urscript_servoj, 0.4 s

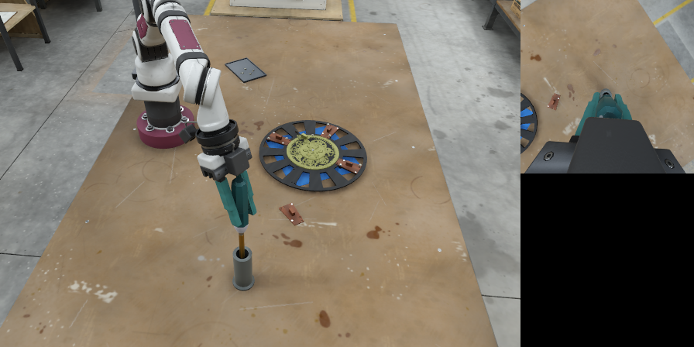R joints 62 45 56 -11 71 -46, 306 -504 988, 26 -21 -94, -63 -78 0, 27. Camera 385 -996 1563, -7 72 -69, 100 10 0
servoj([1.0784, 0.7816, 0.9848, -0.1958, 1.2473, -0.7992])
rq_move(168)

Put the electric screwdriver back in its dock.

servoj([1.0787, 0.8453, 1.1134, -0.1018, 1.0187, -0.7631])
rq_move(255)
